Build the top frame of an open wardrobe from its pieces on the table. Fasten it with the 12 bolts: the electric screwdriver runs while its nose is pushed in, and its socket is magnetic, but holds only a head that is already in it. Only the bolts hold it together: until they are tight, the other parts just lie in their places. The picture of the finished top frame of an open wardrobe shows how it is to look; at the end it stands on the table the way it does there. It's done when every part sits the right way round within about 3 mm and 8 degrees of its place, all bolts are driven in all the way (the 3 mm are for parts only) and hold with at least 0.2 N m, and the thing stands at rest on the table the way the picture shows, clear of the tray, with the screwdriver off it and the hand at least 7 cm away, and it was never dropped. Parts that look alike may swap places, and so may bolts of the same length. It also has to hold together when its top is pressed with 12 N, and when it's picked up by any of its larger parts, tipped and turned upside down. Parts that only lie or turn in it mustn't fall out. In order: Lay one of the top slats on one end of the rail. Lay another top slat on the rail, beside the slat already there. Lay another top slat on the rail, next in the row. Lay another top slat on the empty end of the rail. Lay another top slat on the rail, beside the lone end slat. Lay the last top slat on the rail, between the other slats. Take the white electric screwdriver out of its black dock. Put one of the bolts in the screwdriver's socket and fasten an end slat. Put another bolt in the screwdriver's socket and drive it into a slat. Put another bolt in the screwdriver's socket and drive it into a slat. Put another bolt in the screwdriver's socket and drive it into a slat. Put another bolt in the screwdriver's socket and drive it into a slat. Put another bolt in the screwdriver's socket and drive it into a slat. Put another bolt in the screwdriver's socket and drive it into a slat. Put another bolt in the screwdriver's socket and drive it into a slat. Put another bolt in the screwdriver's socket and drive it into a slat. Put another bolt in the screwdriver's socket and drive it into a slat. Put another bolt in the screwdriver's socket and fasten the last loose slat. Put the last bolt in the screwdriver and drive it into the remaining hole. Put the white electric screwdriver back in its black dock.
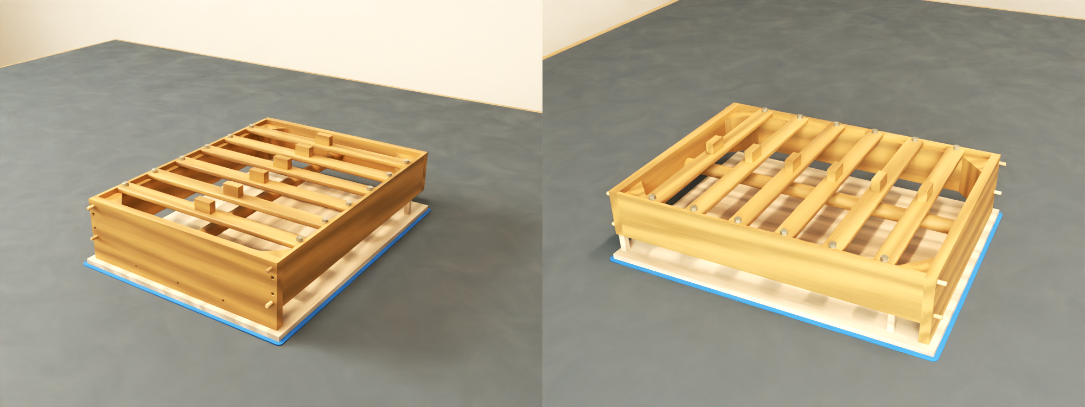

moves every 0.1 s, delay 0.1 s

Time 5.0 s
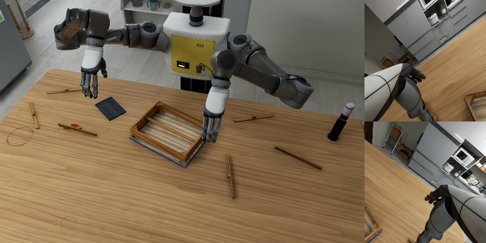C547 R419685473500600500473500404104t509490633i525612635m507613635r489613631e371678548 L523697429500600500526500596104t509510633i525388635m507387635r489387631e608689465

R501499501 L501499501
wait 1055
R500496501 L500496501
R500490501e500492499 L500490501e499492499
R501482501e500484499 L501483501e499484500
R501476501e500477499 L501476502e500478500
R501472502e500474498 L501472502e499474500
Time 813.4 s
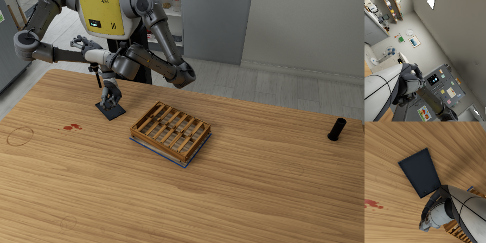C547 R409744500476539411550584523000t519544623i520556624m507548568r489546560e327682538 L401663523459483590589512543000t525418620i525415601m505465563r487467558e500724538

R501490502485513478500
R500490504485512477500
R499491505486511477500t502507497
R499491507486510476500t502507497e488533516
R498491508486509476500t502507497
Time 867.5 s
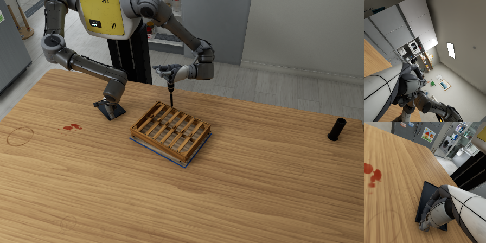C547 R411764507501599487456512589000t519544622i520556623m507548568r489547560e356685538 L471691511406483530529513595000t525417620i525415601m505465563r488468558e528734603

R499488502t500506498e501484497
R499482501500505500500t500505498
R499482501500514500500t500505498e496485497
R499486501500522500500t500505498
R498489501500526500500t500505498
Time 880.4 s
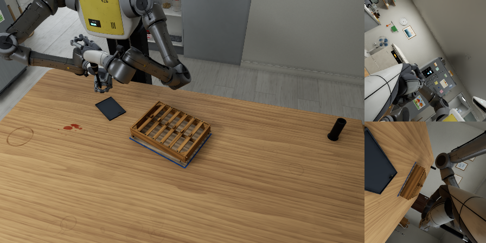C547 R407724508506524403600503507000t519546623i520555623m507547571r489546563e295691552 L403663524474483595595513529000t525417620i525415601m505465563r488468558e494724535

Rr500499501
Rm500500501
hold
hold
hold
hold
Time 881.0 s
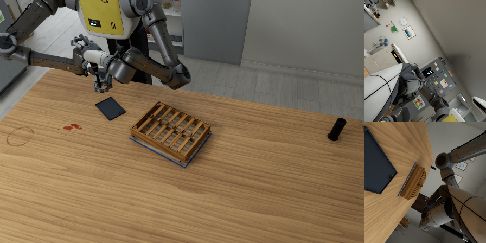C547 R407724508506524403600503507000t519546623i520555623m507547572r489545564e295691552 L403663524474483595595513529000t525417620i525415601m505465563r488468558e494724535

hold
hold
hold
hold
hold
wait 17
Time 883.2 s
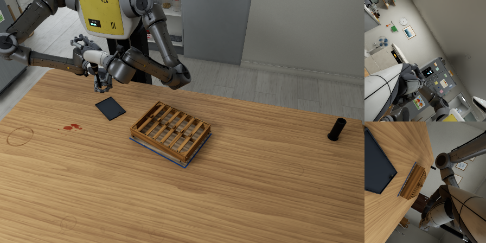C547 R407724508506524403600503507000t519546623i520555623m507547572r489545564e295691552 L403663524474483595595513529000t525417620i525415601m505465563r488468558e494724535

hold
hold
hold
hold
hold
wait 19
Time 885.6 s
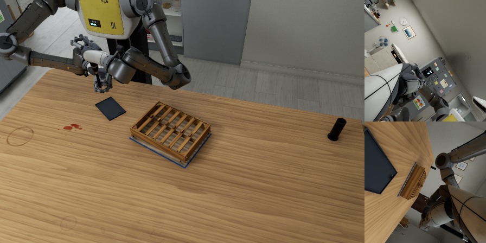C547 R407724508506524403600503507000t519546623i520555623m507547572r489545564e295691552 L403663524474483595595513529000t525417620i525415601m505465563r488468558e494724535

hold
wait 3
R499500500 L501498501
R498506495500500503500 L506494501499499500500
R498511487499502508500e508490492 L513493501499496500500
R497514477498504516500t500502498i500499499m500500502r500500502 L528500501499490500500
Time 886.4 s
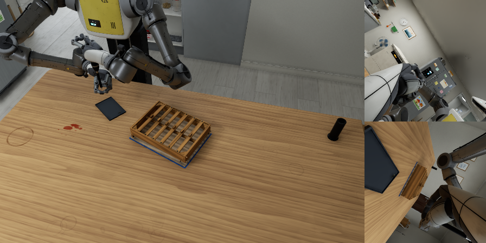C547 R406726506505524403600506507000t519546623i520555623m507547572r489545564e295691552 L405662524473483595595513530000t525417620i525415601m505465563r488468558e495724535

R496515469498506524500t500500499i500501500r500499505 L543509500500485500500
R495515466499505528500t499495500i499505501m499500508r500499506e534456474 L551516500500483500500
R494514466501504529500r500499505 L553519501499483500500
R492514468502504530500 L553520500499483500500
R492513472504503530500 L552519499499483500500
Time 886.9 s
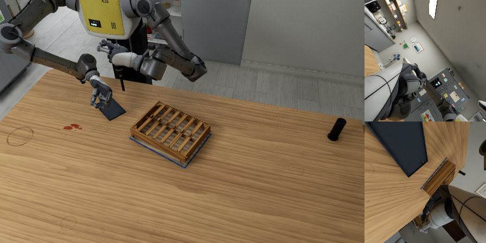C547 R403734489488520403588548499000t518542622i519560624m507547579r489544570e309674542 L427669523448483584583513554000t525417620i525415601m505465563r488468558e515727554

R492512477506501529500r500500501 L553518500500483501500
R493512481508499528500 L553518501500484501500
R494512485510497528500e549458494 L552518502499484500500
R496511488512496527500e547467497 L548518502499484500500
R497509492513495526500e537481499 L540518502499487500500
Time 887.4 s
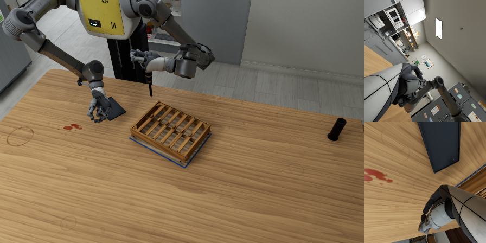C547 R400742478480521404552585508000t518541622i519560624m506547580r489543572e331654536 L453679521424483563562513578000t525417620i525415601m505465563r488468558e528731583

R498509497515494525500e528493500 L529518501499491500500
R499508501516492522500e523498500 L515518500499495500500
R501509504517491520500e525497500 L506517500
R502508506517491518500 L500509501
R504506509516491516500
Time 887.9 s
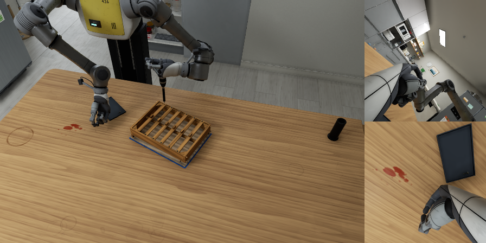C547 R399747477481537409512593535000t518541622i519560624m506547580r489543572e345649535 L464688521417482553552514585000t525417620i525415601m505465563r488468558e528734597

R505506512516491514500
R505505512517491513500
R506504514518490512500
R508504516519489510500 L499499502500500499500
R509503520521488509500
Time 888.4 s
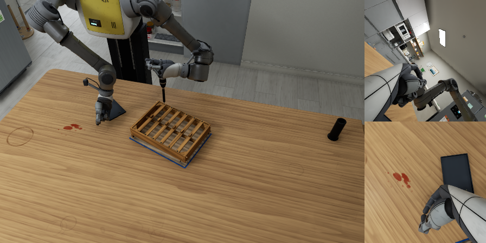C547 R402751482485558420483578560000t518541622i519560624m506547580r489543572e358646537 L464688521417482554552514584000t525417620i525415601m505465563r488468558e527734597

R511503523522487509500
R513502526524486507500
R515501529525485505500e502529498
R517500531525484503500e494540496 Le503500497
R517499533525485501500e494546497
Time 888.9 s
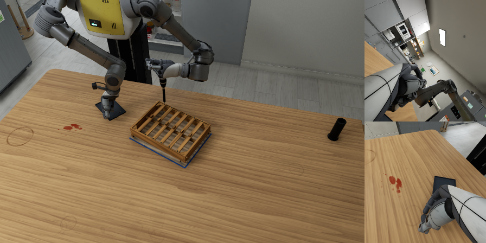C547 R409753496494584446457546577000t518541622i519560624m506547580r489543572e361652537 L464689521417483554552513584000t525417620i525415601m505465563r488468558e528734597

R518496533525485499500e500542500 Le500497499
R518496534524486498500
R516494528520488498500
R512499522515491499500
R506498512
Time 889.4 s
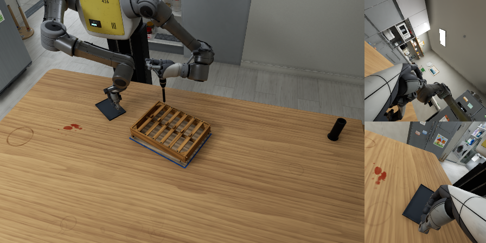C547 R419752512504598483438516577000t518541622i519560624m506547580r489543572e361668536 L464689521417482554552513584000t525417620i525415601m505465563r488468558e528734597

R501499505
R499499502500500499500
hold
R499499501500500500500
hold
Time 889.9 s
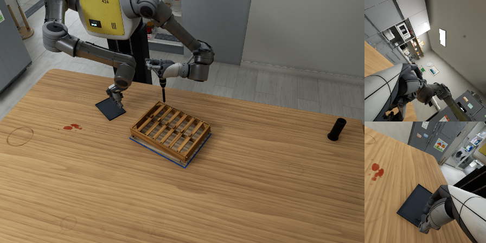C547 R420752514505599487436513576000t518541622i519560624m506547580r489543572e363670537 L464689521417482554552513584000t525417620i525415601m505465563r488468558e528734597

hold
hold
L499498501
hold
hold
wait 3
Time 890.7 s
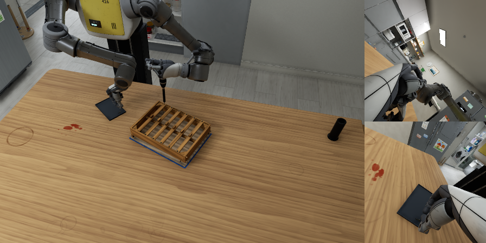C547 R420752514505599487436513576000t518541622i519560624m506547580r489543572e363670537 L464689521417482554552513584000t525417620i525415601m505465563r488468558e528734597

hold
hold
hold
hold
hold
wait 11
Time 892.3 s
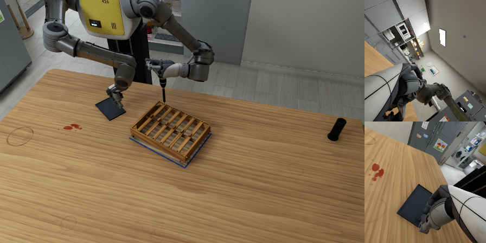C547 R420752514505599487436513576000t518541622i519560624m506547580r489543572e363670537 L464689521417482554552513584000t525417620i525415601m505465563r488468558e528734597

hold
L499500502
L498501501
L498502501
L499501501
hold
L499500501
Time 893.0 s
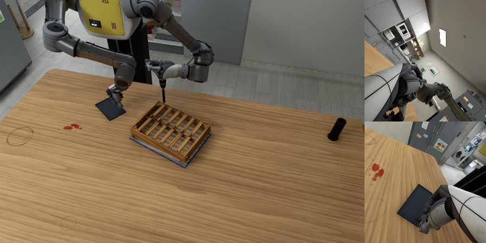C547 R420752514505599487436513576000t518541622i519560624m506547580r489543572e363670537 L464690521417482554552513584000t525417620i525415601m505465563r488468558e528735597

L499500501
L499501501
hold
L499500502
hold
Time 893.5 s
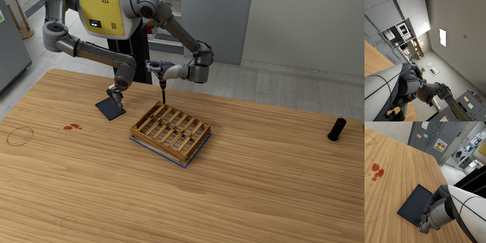C547 R420752514505599487436513576000t518541622i519560624m506547580r489543572e363670537 L464691520417482554552513584000t525417620i525415601m505465563r488468558e527735597

L499499502
hold
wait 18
L499499502
L499501502
hold
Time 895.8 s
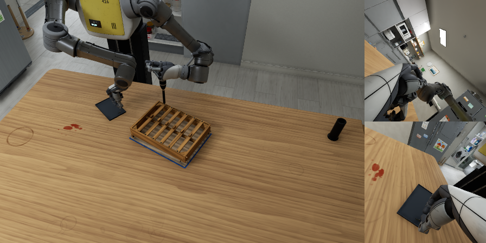C547 R420752514505599487436513576000t518541622i519560624m506547580r489543572e363670537 L464691521417482554552513584000t525417620i525415601m505465563r488468558e527735597

L499501501
hold
L499500502
hold
L498499502
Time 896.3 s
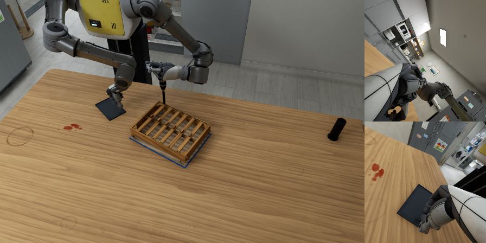C547 R420752514505599487436513576000t518541622i519560624m506547580r489543572e363670537 L464692521417482554552514584000t525417620i525415601m505465563r488468558e527735597

hold
hold
hold
hold
hold
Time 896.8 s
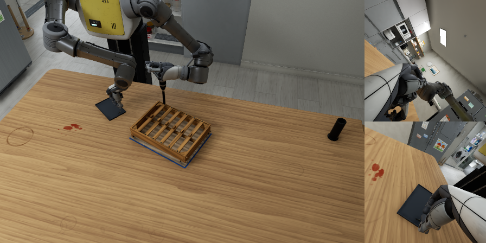C547 R420752514505599487436513576000t518541622i519560624m506547580r489543572e363670537 L463692521417483554552513584000t525417620i525415601m505465563r488468558e527735597

hold
hold
hold
hold
hold
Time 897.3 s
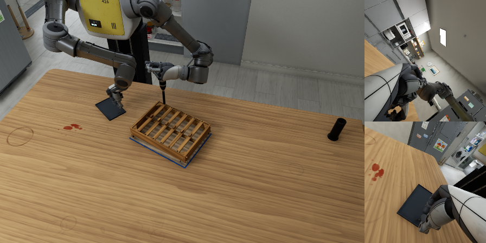C547 R420752514505599487436513576000t518541622i519560624m506547580r489543572e363670537 L463692521417483554552513584000t525417620i525415601m505465563r488468558e527735597

hold
hold
hold
hold
hold
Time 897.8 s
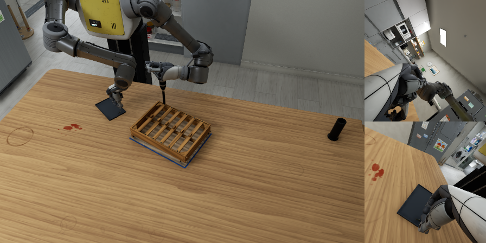C547 R420752514505599487436513576000t518541622i519560624m506547580r489543572e363670537 L463692521417483554552513584000t525417620i525415601m505465563r488468558e527735597

hold
hold
hold
hold
hold
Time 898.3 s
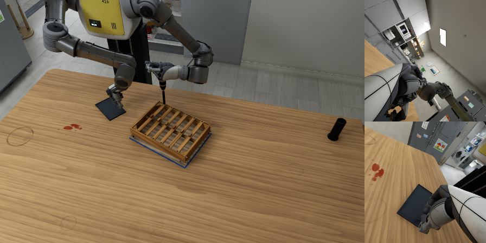C547 R420752514505599487436513576000t518541622i519560624m506547580r489543572e363670537 L463692521417483554552513584000t525417620i525415601m505465563r488468558e527735597

hold
hold
L499500502
L499501502
L498502502
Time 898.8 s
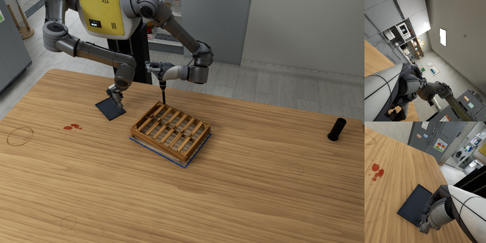C547 R420752514505599487436513576000t518541622i519560624m506547580r489543572e363670537 L463692521417483554552514584000t525417620i525415601m505465563r488468558e527735598

hold
L499502501
hold
L499502501
L499503501
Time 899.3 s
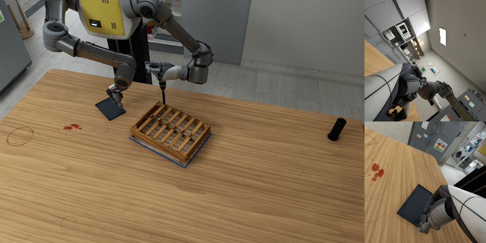C547 R420752514505599487436513576000t518541622i519560624m506547580r489543572e363670537 L463693521417484554552514584000t525417620i525415601m506465563r488468558e527735598

hold
hold
hold
hold
hold
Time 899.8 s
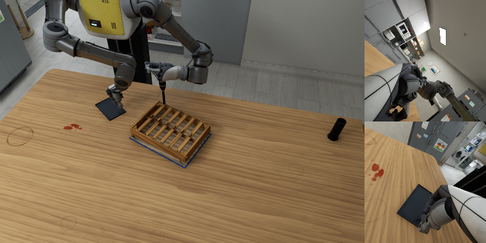C547 R420752514505599487436513576000t518541622i519560624m506547580r489543572e363670537 L463693521417485554552514584000t525417620i525415601m506465563r488468558e527736598

hold
hold
L500502501
hold
hold
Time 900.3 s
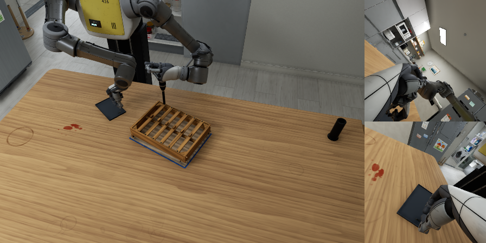C547 R420752514505599487436513576000t518541622i519560624m506547580r489543572e363670537 L463693521417484554552514584000t525417620i525415601m506465563r488468558e527736598

hold
hold
hold
L500502501
hold
